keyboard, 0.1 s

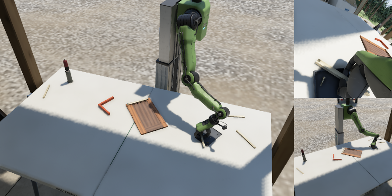R 330 1197 1017, 2 100 0, -100 2 -1, 0, tips 18 35 106, 18 57 108, 6 44 65, -10 41 58. Base. Camera 1197, -1 65 76, 100 1 0

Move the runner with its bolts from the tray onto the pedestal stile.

> x1
